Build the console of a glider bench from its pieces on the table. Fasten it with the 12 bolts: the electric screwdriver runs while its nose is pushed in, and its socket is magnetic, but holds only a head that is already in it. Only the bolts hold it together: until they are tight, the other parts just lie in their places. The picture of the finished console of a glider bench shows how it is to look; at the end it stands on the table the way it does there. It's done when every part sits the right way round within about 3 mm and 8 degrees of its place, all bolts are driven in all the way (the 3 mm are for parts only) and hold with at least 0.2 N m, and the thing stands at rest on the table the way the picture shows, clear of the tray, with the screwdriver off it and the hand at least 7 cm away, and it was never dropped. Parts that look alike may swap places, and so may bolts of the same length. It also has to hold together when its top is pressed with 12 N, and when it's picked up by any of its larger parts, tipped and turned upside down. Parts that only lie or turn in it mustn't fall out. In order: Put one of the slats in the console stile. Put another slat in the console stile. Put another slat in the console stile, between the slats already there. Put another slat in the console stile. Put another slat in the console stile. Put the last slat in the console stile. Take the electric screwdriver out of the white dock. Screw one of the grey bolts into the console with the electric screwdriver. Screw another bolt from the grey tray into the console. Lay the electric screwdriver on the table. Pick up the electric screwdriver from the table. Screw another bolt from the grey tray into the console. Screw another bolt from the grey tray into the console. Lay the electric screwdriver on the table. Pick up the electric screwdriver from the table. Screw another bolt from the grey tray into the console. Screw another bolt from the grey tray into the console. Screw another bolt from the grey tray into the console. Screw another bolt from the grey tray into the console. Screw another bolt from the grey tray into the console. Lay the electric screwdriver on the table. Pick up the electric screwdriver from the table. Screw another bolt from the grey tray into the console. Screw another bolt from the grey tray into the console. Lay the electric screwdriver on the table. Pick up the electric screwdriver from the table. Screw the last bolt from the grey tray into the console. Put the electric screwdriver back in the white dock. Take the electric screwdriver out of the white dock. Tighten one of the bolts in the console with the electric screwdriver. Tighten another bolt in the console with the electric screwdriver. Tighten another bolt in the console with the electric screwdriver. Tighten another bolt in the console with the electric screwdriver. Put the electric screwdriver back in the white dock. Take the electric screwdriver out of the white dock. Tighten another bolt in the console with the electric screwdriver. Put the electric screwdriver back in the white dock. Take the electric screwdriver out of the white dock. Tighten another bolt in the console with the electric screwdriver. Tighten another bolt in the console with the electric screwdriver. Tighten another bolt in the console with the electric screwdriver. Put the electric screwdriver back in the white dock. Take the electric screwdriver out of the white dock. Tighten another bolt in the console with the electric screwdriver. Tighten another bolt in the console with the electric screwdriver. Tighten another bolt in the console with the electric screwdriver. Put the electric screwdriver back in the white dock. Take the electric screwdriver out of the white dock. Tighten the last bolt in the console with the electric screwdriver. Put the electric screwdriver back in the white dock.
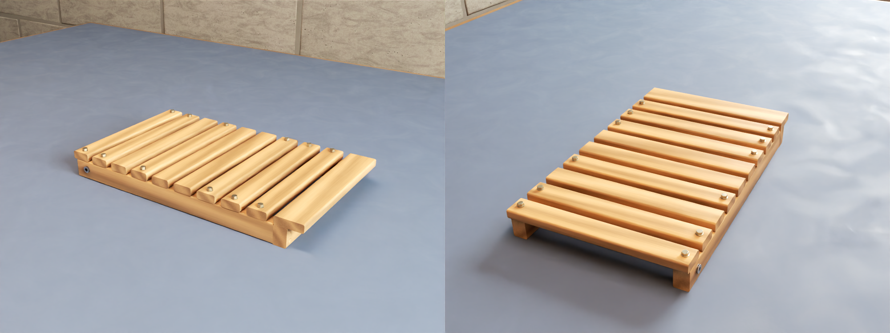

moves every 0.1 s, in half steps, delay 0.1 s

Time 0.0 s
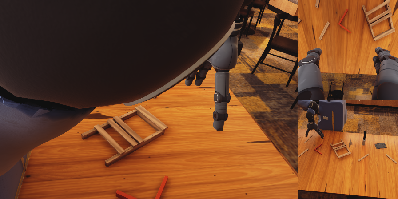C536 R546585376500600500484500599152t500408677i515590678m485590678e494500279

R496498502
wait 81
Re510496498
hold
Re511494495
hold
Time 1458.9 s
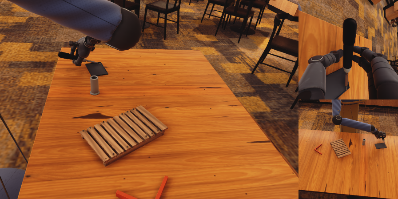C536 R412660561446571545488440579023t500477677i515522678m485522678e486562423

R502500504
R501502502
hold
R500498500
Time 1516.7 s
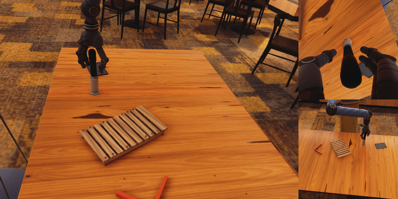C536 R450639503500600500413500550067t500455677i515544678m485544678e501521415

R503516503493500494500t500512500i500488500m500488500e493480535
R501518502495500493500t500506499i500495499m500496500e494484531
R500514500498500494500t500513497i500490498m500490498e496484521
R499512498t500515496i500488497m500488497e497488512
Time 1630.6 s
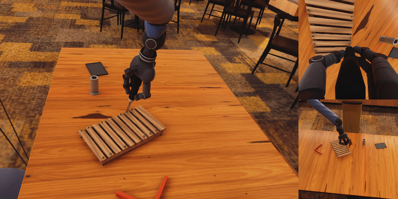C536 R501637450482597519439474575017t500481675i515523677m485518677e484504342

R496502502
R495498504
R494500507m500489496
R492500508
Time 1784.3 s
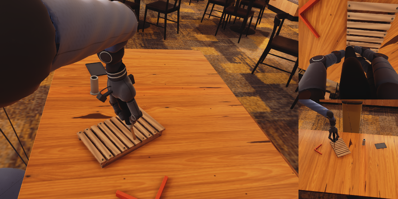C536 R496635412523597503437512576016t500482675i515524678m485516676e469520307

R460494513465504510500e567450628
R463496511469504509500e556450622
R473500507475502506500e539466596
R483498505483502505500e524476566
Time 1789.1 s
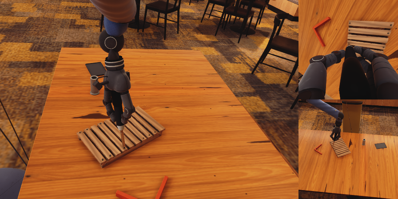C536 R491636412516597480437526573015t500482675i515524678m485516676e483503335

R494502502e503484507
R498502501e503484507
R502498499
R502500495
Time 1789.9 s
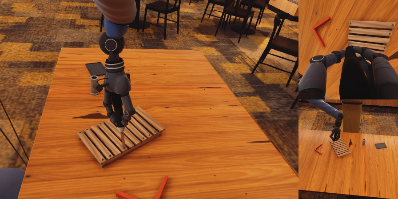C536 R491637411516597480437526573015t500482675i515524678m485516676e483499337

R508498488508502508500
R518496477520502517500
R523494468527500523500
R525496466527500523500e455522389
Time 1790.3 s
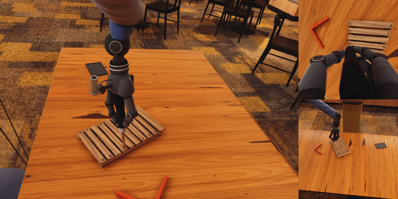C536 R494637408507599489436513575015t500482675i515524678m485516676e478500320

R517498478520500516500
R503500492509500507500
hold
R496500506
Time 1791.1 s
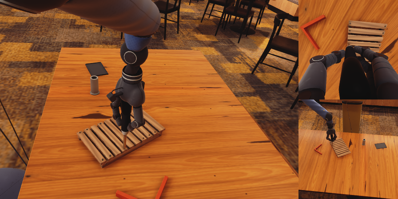C536 R497637404498600501435498576015t500482675i515524678m485516676e474502311

hold
hold
hold
hold
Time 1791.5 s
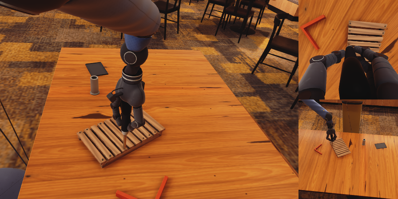C536 R497637404498600501435498576015t500482675i515524678m485516676e474502311

hold
hold
hold
hold
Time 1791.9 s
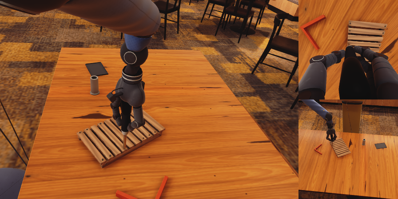C536 R497637404498600501435498576015t500482675i515524678m485516676e474502311

hold
hold
hold
hold
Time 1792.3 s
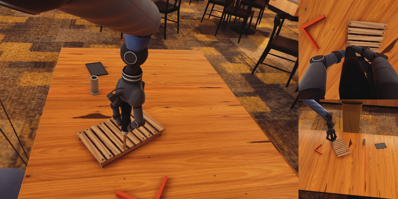C536 R497637404498600501435498576015t500482675i515524678m485516676e474502311

hold
hold
hold
hold
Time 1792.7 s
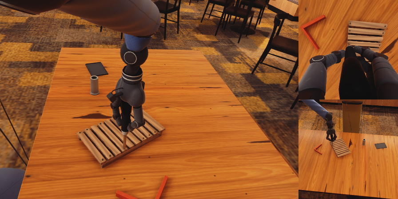C536 R497637404498600501435498576015t500482675i515524678m485516676e474502311

hold
hold
hold
hold
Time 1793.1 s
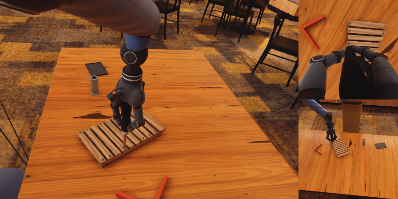C536 R497637404498600501435498576015t500482675i515524678m485516676e474502311

hold
hold
hold
hold
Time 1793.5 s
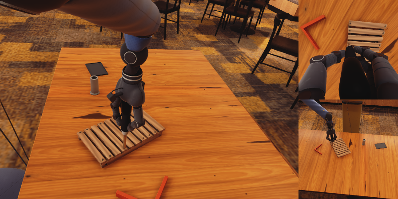C536 R497637404498600501435498576015t500482675i515524678m485516676e474502311

hold
hold
hold
hold
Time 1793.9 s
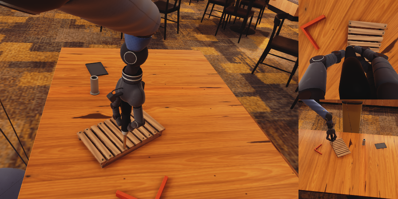C536 R497637404498600501435498576015t500482675i515524678m485516676e474502311

Rm500491497
hold
hold
hold
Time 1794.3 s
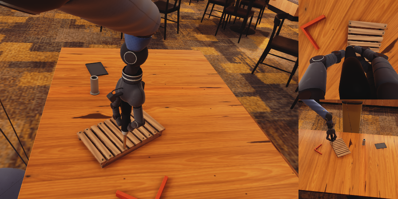C536 R497637404498600501435498576015t500482675i515524678m485516676e474502311

hold
hold
hold
hold
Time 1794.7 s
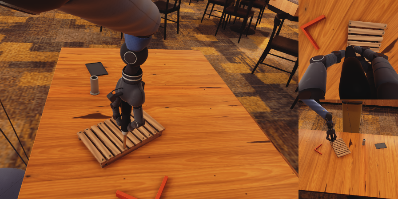C536 R497637404498600501435498576015t500482675i515524678m485516676e474502311

hold
hold
hold
hold
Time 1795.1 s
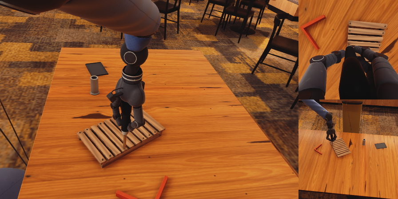C536 R497637404498600501435498576015t500482675i515524678m485516676e474502311

hold
hold
hold
hold
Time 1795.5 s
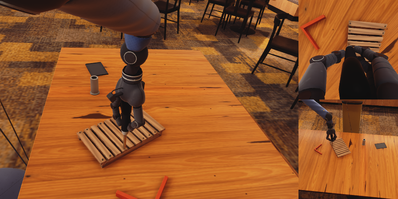C536 R497637404498600501435498576015t500482675i515524678m485516676e474502311

hold
hold
hold
hold
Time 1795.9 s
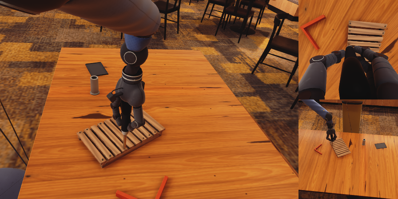C536 R497637404498600501435498576015t500482675i515524678m485516676e474502311

hold
hold
hold
hold
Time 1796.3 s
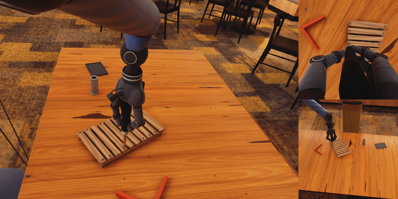C536 R497637404498600501435498576015t500482675i515524678m485516676e474502311

hold
hold
hold
Rt500518491
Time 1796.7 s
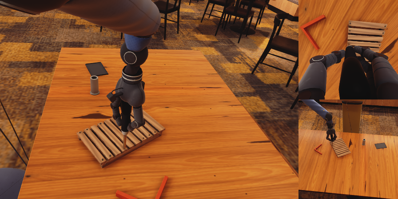C536 R497637404498600501435498576015t500482675i515524678m485516676e474502311

hold
hold
hold
hold
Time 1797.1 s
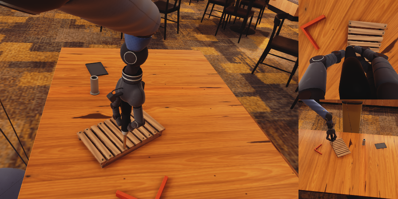C536 R497637404498600501435498576015t500482675i515524678m485516676e474502311

hold
hold
hold
hold
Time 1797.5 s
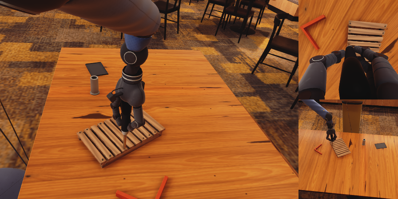C536 R497637404498600501435498576015t500482675i515524678m485516676e474502311

hold
R496504502
R496510502
R496514502
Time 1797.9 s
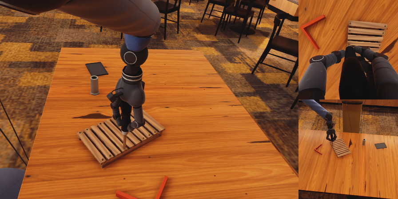C536 R497637404498600501435498576015t500482675i515524678m485516676e474502311

R496516502
R499514503
R499516503t500517493m500489496
R499520503
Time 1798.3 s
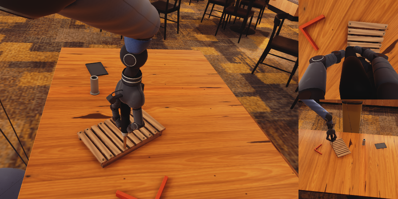C536 R497638404497600501435498576015t500482674i515524677m485515676e474503312

R498520501
R496522502
hold
R496522500m500490496
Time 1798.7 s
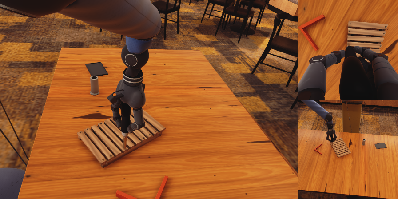C536 R497639405497600500435498576015t500482674i515524677m485515676e474504312

hold
hold
hold
R496522500
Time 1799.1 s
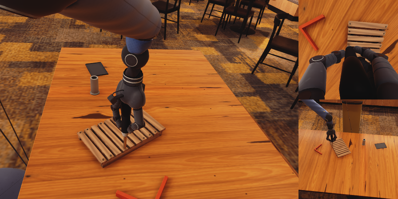C536 R497639405497600500435497576015t500482674i515524677m485515675e474504312

hold
hold
R496522502
hold
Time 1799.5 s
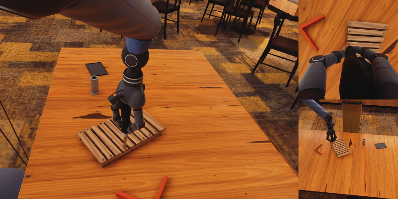C536 R497639405497600500435497576015t500482674i515524677m485515675e474504312

R496522500
hold
R496522500
hold
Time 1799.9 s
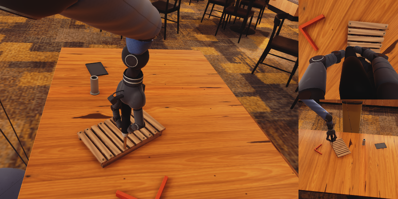C536 R497639405496600500435497576015t500482674i515524677m485515675e474504312

hold
R496522500
hold
R496522500
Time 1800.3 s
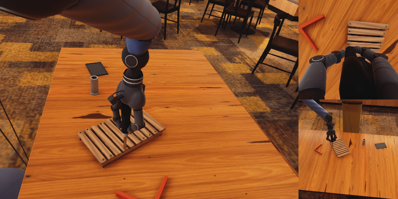C536 R497639405497600500435497576015t500482674i515524677m485515675e474504312

hold
R496524500
hold
hold
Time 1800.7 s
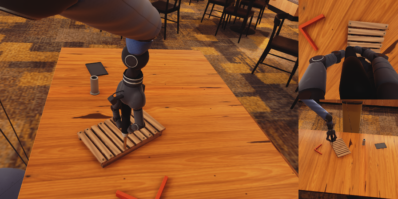C536 R497639405497600500435497576015t500482674i515524677m485515675e474504312

hold
hold
hold
Re432700448
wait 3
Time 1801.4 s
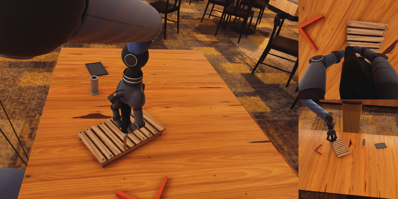C536 R497639405497600500434498576015t500481674i515523677m485514675e471517310

hold
hold
R494514501e497502493
R496498500e504476494
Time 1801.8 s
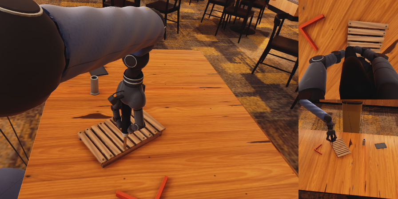C536 R497639405497600501435497576015t500482674i515524677m485515675e467527306

R489490494505500491500e494460470
R476492484516500480500e462474425
R466498475523500473500m500489496
R461500471526500469500
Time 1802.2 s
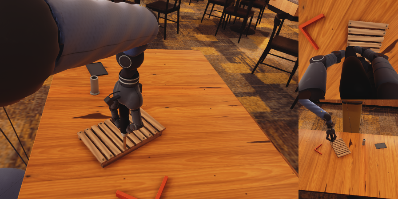C536 R495638403503600505435498576015t500482675i515524678m485515676e464521299

R462506473526500469500
R465508474526500469500
R471506478524500475500
R480500484516502482500
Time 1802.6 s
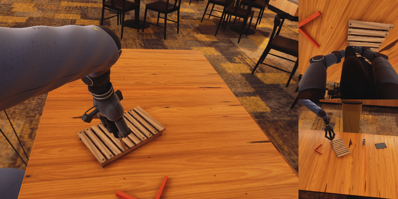C536 R488640397527593525434498575015t500482675i515524678m485515676e440526272

R492488497
R503476507499500503500e510484502
R501474513491500508500
R491480515482502510500
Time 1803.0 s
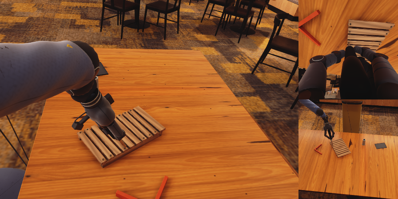C536 R487637396530591528435498576015t500482675i515524678m485515676e441524271

R479486518475502508500
R474488520471502508500e584484590
R474488522469504509500e594476608
R474490522467504510500e596470622
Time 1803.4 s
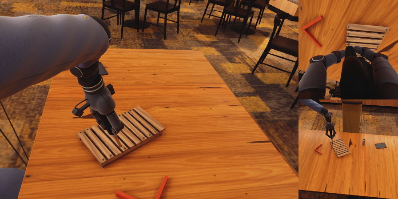C536 R483635399525596512435507576015t500482675i515524678m485515676e457521289

R473494523465504510500m500490496e594462634
R474494522465504510500e587454643
R477498518469504509500e571458631
R482500514476502506500e548470601
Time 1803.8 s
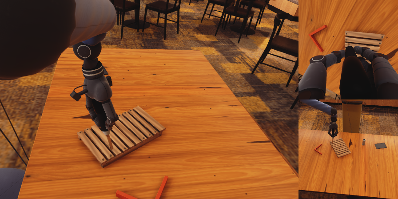C536 R477635403518598489436520574015t500482675i515524678m485515676e475512317

R490500507486502502500e527482563
hold
R496498500496500502500
hold
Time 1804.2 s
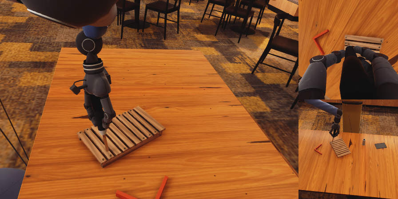C536 R476636404516597481437525573015t500482675i515524678m485515676e479510325

R497496503
hold
hold
hold
